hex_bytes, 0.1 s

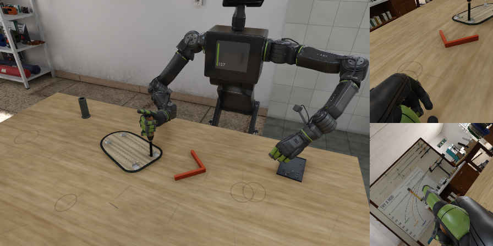R -123 532 797, 24 -8 -97, -96 -15 -23, 0, tips 66 95 80, 21 34 69, 6 30 61, -11 28 62, -29 44 74. L 363 667 800, -22 92 33, 84 1 54, 3, tips 18 -34 106, 18 -60 108, 6 -43 74, -10 -40 66, -21 -39 60. Base. Camera 728, 0 54 84, 100 0 0

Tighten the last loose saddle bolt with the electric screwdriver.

800800800800800800FFF8008008008008008008008008008008008008008008007098857D68117377B9F88800800800800800800800800800800800800800800800800800800
